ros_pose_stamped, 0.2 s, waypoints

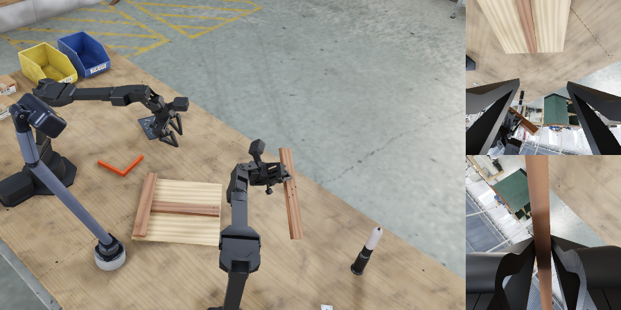R 488 -327 304, 83 -38 -40, -9 63 -77, 15. L 355 47 305, 32 -47 -82, 83 56 0, 62. Camera -453 -778 1339, 59 43 -69, 66 -74 10
right_pose: {position: {x: 0.4881, y: -0.3274, z: 0.3036}, orientation: {x: -0.238, y: 0.803, z: -0.357, w: 0.414}}
right_gripper: {position: 0.0147}
left_pose: {position: {x: 0.3547, y: 0.0472, z: 0.3052}, orientation: {x: 0.448, y: 0.844, z: -0.139, w: 0.262}}
left_gripper: {position: 0.0622}

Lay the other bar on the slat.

right_pose: {position: {x: 0.4928, y: -0.2883, z: 0.3041}, orientation: {x: -0.316, y: 0.749, z: -0.392, w: 0.431}}
right_gripper: {position: 0.0047}
left_pose: {position: {x: 0.3594, y: 0.0406, z: 0.2983}, orientation: {x: 0.448, y: 0.844, z: -0.139, w: 0.262}}
